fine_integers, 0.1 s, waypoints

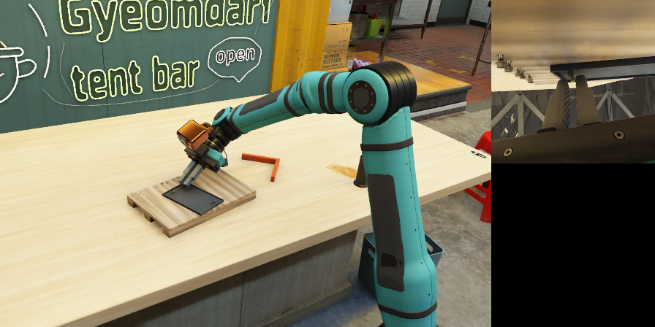R 722 208 52, -19 80 -57, -94 -31 -12, 9. Base. Camera -257 784 725, 68 -56 -47, -60 -80 7
72236,20831,5190,-19338,13024,9013,898,0,0,0

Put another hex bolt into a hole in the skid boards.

72339,20788,4760,-19393,13103,8989,949,-13,-106,1
